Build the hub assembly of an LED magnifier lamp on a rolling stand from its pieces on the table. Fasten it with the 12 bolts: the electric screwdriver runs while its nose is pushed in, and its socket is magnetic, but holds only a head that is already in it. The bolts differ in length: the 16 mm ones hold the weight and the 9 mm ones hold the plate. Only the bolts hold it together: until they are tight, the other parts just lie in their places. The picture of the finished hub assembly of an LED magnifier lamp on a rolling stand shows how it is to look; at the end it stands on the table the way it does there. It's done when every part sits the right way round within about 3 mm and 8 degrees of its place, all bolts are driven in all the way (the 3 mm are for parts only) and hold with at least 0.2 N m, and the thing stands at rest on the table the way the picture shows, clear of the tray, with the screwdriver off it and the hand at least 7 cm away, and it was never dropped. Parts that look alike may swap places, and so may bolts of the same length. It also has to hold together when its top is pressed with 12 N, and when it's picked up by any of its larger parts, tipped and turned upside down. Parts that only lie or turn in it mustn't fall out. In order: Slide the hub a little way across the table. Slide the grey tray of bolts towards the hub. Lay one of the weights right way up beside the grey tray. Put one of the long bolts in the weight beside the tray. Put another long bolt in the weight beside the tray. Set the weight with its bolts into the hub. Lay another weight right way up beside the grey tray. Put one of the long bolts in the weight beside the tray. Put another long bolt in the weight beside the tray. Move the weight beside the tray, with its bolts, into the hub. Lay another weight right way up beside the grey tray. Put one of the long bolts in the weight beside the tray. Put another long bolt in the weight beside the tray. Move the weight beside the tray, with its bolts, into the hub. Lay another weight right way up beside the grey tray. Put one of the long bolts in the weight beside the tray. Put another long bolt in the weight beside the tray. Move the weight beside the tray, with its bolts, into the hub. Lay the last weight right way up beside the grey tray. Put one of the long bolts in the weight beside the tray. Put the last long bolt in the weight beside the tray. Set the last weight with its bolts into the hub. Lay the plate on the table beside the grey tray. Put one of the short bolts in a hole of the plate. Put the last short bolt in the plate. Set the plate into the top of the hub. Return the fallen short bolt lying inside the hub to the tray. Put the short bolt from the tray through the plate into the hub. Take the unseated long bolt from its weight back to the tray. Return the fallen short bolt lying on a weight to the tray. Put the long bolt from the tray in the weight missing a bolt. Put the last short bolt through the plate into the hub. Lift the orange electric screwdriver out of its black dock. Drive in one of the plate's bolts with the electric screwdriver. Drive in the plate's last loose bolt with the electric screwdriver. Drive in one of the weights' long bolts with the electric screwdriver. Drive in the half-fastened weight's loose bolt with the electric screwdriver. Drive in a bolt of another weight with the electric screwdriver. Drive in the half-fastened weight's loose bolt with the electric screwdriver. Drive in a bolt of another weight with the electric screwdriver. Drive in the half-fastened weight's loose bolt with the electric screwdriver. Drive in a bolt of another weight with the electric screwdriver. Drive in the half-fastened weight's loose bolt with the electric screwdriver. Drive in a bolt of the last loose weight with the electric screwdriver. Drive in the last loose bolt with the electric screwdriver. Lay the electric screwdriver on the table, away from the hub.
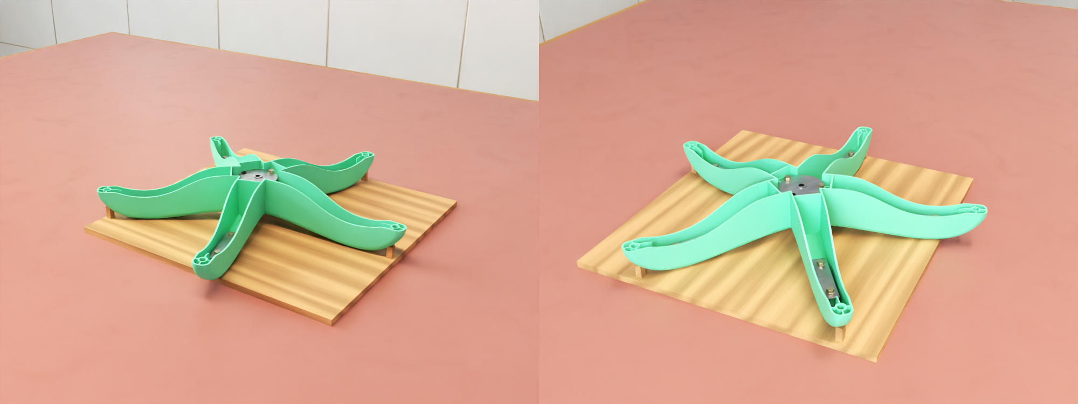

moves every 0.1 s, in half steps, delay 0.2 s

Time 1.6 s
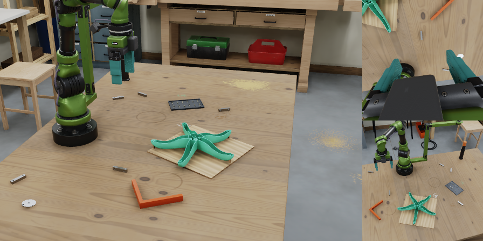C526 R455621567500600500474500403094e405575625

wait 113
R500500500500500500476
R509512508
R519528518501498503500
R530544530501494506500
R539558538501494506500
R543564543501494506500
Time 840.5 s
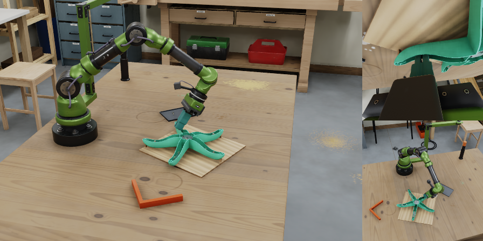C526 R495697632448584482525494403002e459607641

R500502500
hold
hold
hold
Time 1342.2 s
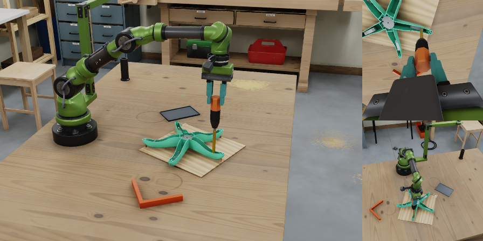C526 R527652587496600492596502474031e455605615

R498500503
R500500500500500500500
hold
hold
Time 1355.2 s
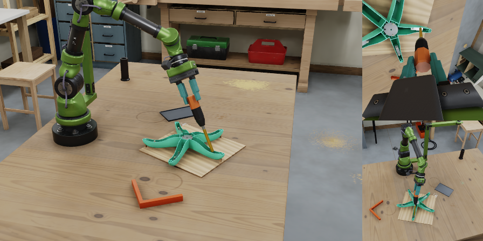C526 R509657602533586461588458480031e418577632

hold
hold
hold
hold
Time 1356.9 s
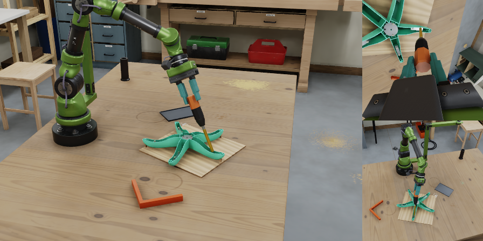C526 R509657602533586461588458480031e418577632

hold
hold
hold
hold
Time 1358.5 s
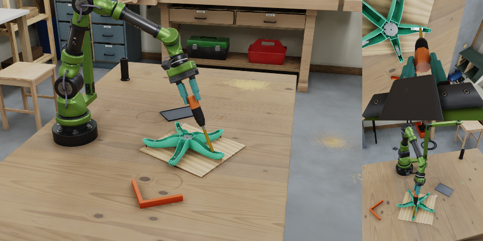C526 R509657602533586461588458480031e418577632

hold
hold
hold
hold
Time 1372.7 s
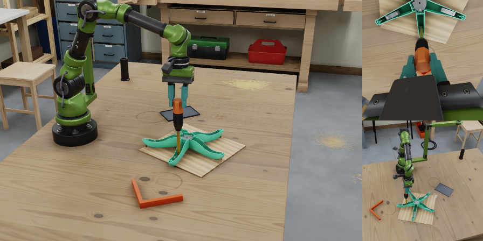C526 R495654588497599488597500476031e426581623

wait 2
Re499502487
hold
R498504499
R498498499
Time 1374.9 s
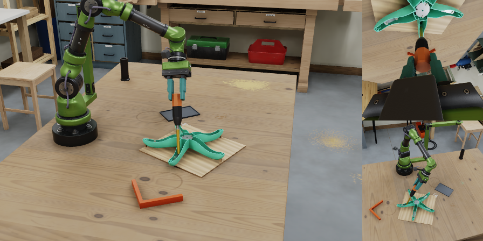C526 R495658609499582443597486479031e424579635

R499492504
hold
hold
hold
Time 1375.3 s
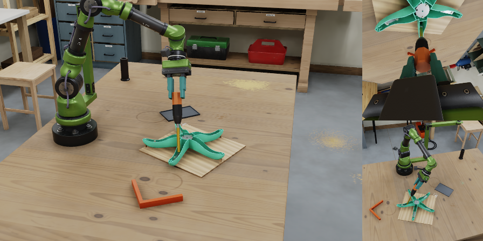C526 R495656610499583444597486479031e423579635

R500498500499500502500
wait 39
R500484500
R500464500
R503460485507502504500
R509466465514502507500
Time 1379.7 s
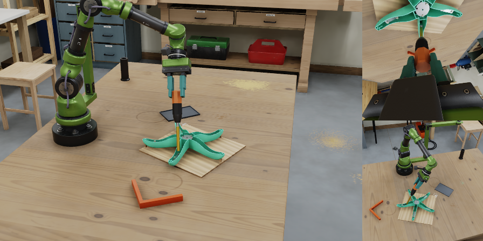C526 R495653610499583444597487479031e422579635

R512476450519502511500
R512486446521502512500
R509492453519502511500
R509494465514502507500
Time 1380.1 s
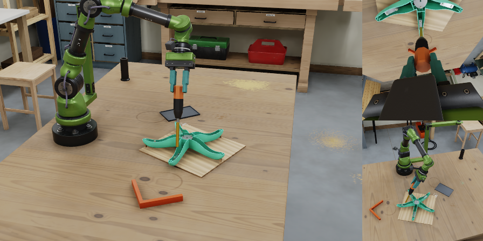C526 R496648602492589454597497476031e424579632

R506496480507502504500
hold
R500498500500500500500
R500498500
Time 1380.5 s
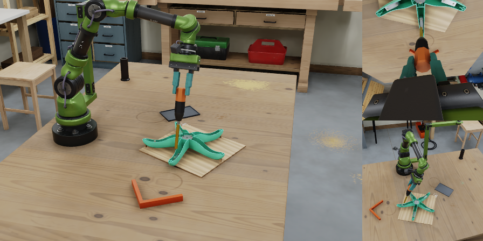C526 R498647595487592463597504475031e429582628

hold
hold
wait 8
R499502497
R496512488
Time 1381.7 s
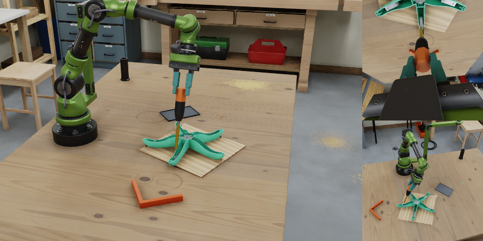C526 R498647595487592463597504475031e430582628

R496520481497500501500
R497520486
R499516494499500502500
R499510497
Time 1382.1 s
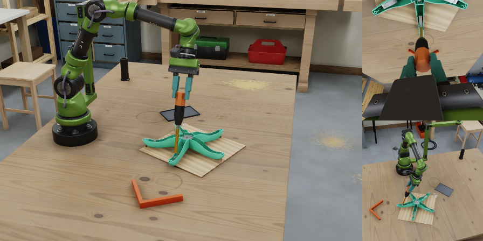C526 R498650593487592462597503475031e430582628

R499506497
R499502497
R498500496
hold
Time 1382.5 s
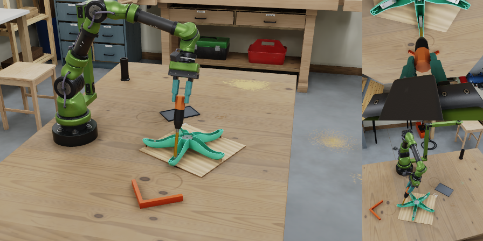C526 R497653592486592462597504475031e431582627

R497500493503500499500
R492496483511500495500
R487494469517500492500
R486494467520500492500
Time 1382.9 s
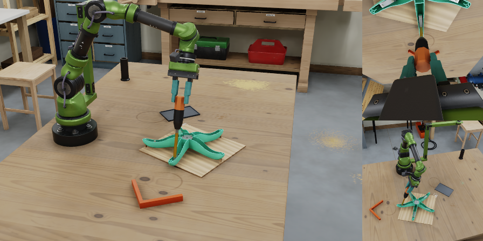C526 R496652590488593466597504475031e429582626

R485494466520500492500
R485496466520500492500
R487498469519500493500
R489500473516500494500
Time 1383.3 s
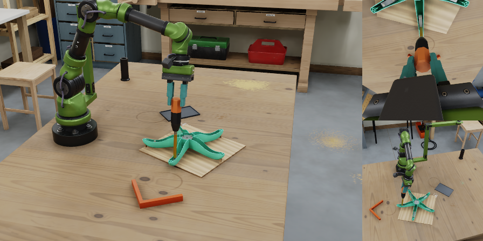C526 R494652583494598479597501475031e426581623

R492500483511500495500
R499498497502500501500
R504498508496500502500
R503500507496500502500
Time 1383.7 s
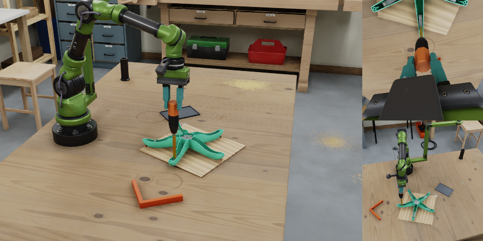C526 R492652578498599489597500475031e424581619

hold
hold
hold
hold
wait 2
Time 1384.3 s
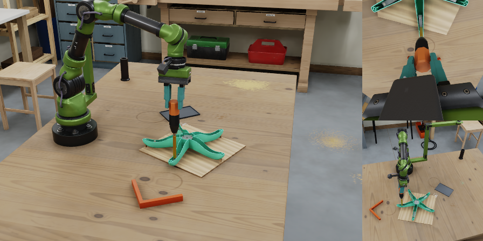C526 R492652579497599487597500475031e425581620

hold
R500502500
R500504500
R500506500
R500510500
R500512500
hold
R500510500
hold
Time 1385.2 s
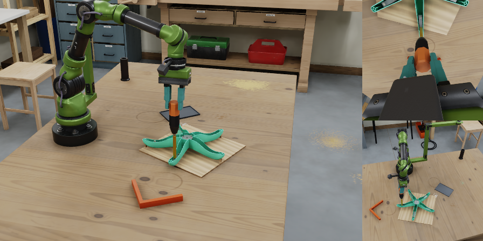C526 R492652579496599487597500475031e425581620

hold
hold
hold
R499510502
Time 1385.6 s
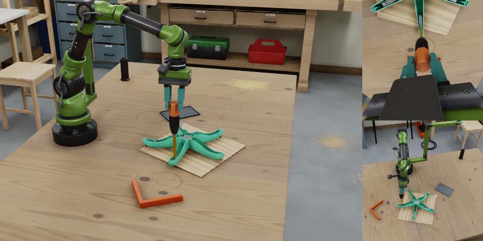C526 R492653579496599487597500475031e425581620

hold
hold
hold
R500510500
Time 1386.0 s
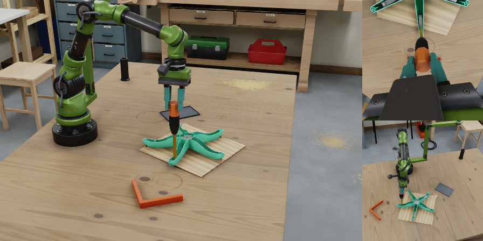C526 R492653579496599487597500475031e425581620

hold
hold
hold
hold
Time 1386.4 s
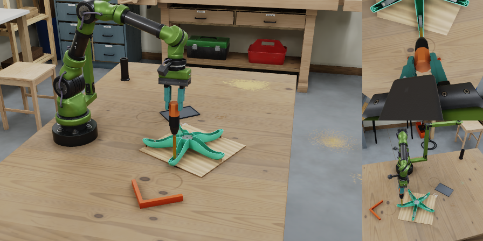C526 R492653579496599487597500475031e425581620

hold
R498510499
hold
hold
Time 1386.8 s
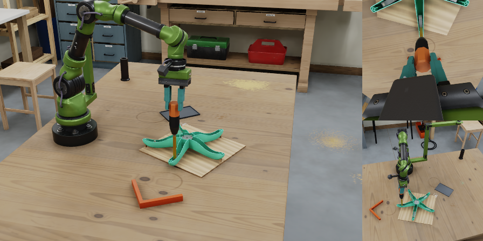C526 R492653579496599487597500475031e425581620

hold
hold
R500510500
hold
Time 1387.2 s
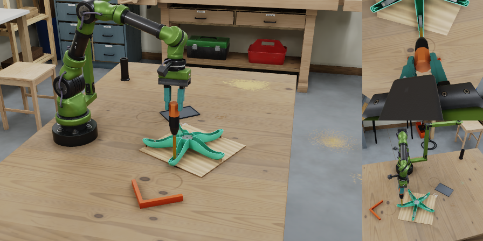C526 R492653579497599487597500475031e425581620

hold
hold
hold
hold
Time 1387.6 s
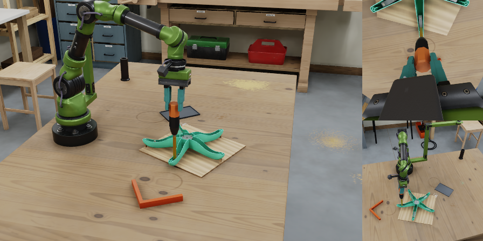C526 R492653579496599487597500475031e425581620

R500510500
hold
hold
hold
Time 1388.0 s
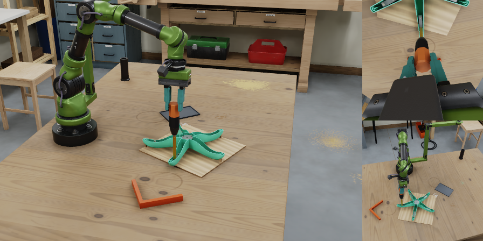C526 R492653579496599487597500475031e425581620

R499510502
hold
R500510500
hold
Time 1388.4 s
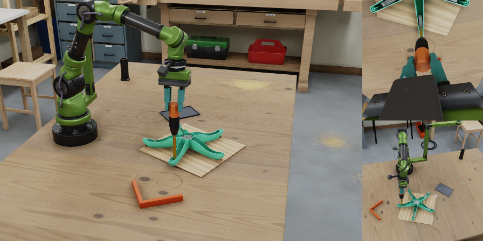C526 R492654579496599487597500475031e425581620

hold
hold
hold
hold
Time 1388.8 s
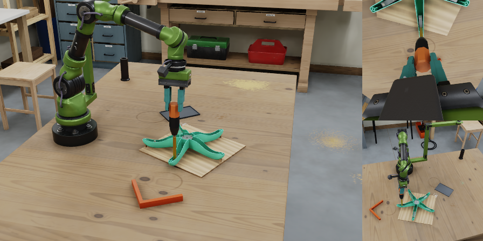C526 R492654579496599487597500475031e425581619

R500510500
hold
hold
hold
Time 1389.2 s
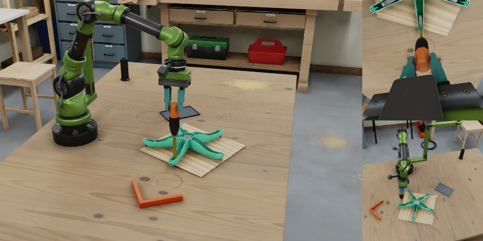C526 R492654579496599487597500475031e425581620

hold
hold
R499510502
hold
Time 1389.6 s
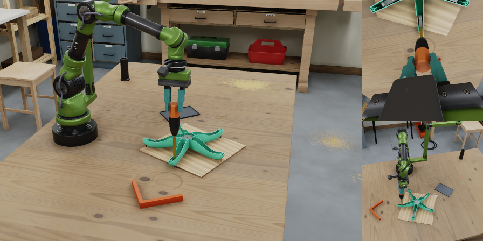C526 R492654579496599487597500475031e426582619

R500510500
hold
hold
hold
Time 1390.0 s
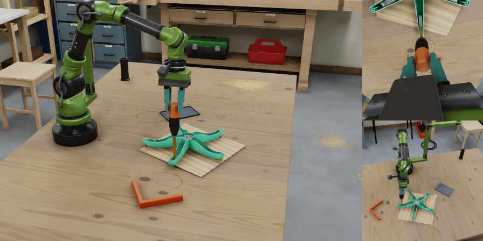C526 R492654579496599487597500475031e425581619

R499512502
hold
hold
hold
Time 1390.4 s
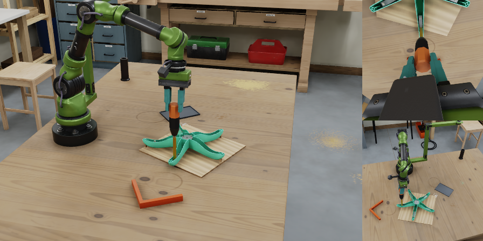C526 R492654579496599487597500476031e425581619

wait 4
R498508499
R498500499
R498496499
R500498500
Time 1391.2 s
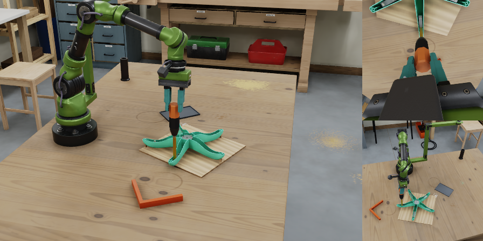C526 R492654579497599487597500475031e425581620

R502500508494500501500
R508500520487500506500
R512502529482500509500
R515504534479500510500
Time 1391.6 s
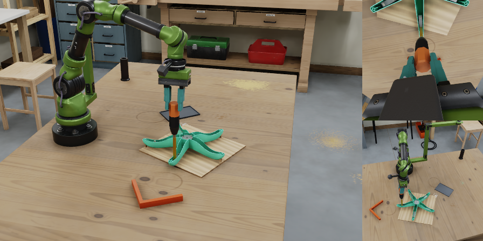C526 R492653580496599486597500475031e425581620

R516506537476500511500
R515508539476500511500
R515510539476500511500
R515512539476502511500
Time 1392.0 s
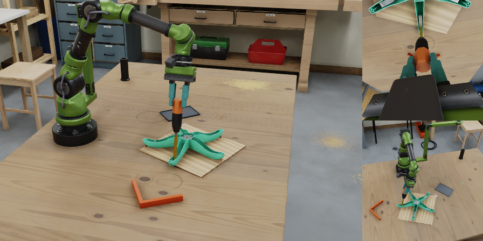C526 R496654587489595469597503475031e429582625

R514514536477500509500
R512514532480500508500
R510510521487500506500
R505504511495500504500
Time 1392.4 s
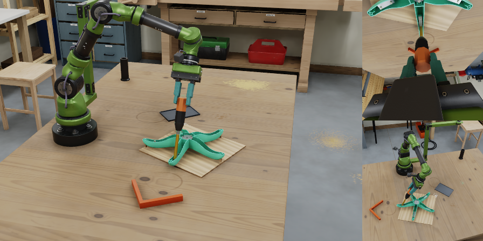C526 R499656596482586452596505474031e435584630

R501496506
R501492506500500500500
R502492504
R502494501
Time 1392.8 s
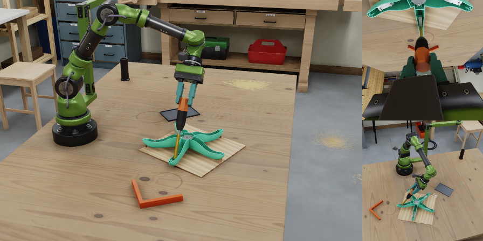C526 R500657599480582446596506474031e438586633

hold
hold
hold
hold
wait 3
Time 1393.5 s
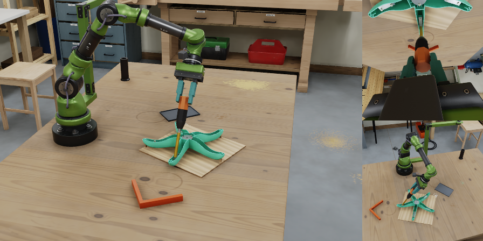C526 R500656599480582446596506474031e438586633

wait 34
R499480502
R501456503
R500438522502500497500
R496430545504500493500
R493438568506498487500
R489454584507498486500
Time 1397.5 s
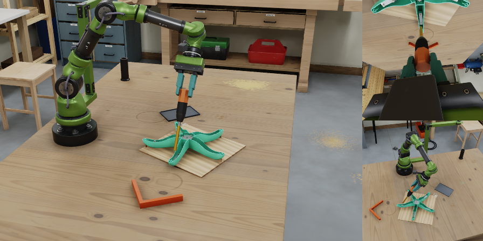C526 R500648601480583447596506474031e435585634

R489474596510498485500
R490492601511498483500
R489512599510498485500
R489532592512498486500
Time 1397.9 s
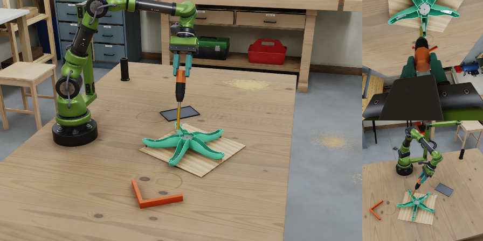C526 R498638622492588453597496475031e425580638

R492538577511500488500
R494536556506500492500
R496524531503500495500
R498508513
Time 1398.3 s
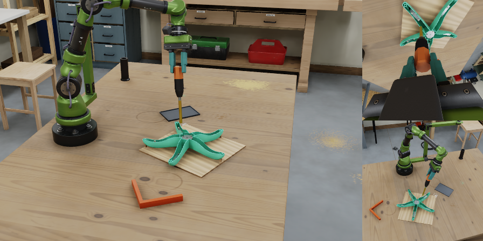C526 R496645641501592460596488475031e422578640

hold
hold
hold
hold
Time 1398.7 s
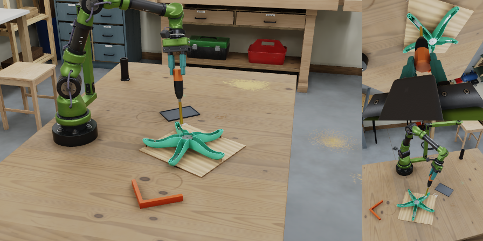C526 R496647643503592461596487475031e422578640

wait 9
R498506492
R496514481497500501500
R498518482
R499518490497500501500
R501516496
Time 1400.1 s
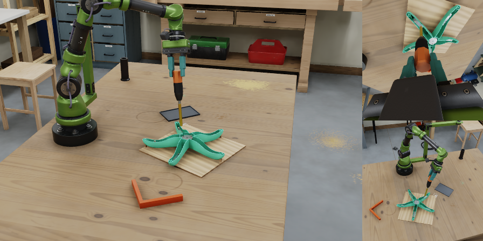C526 R495649641503592461596487475031e422578640

R501510498
R502506497
R501502496
R501498496
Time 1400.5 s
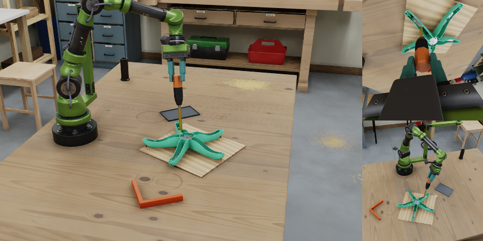C526 R495652640502592460596487476031e422579640

R501498496
R503498485506500502500
R506494470515500503500
R508494462519500503500
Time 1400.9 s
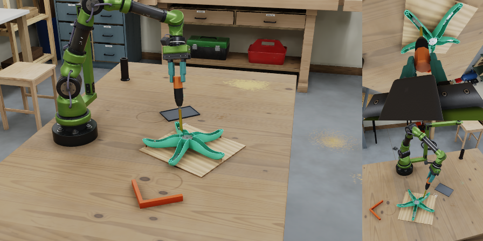C526 R496653639502592460596487476031e422579640

R510496463518500505500
R509498465518500505500
R508498462518500505500
R509502458523500506500
